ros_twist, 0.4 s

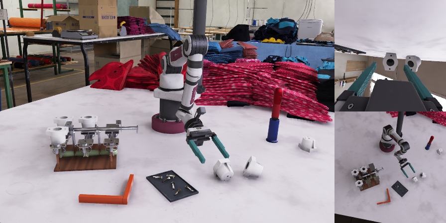R 303 300 47, 63 70 -33, -75 67 0, 80. Camera 1215 547 495, -87 -40 -30, -43 90 3

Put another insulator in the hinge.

twist: {linear: {x: 0.029, y: 0.032, z: -0.015}, angular: {x: 0.00, y: 0.00, z: 0.00}}
gripper: {position: 0.080}
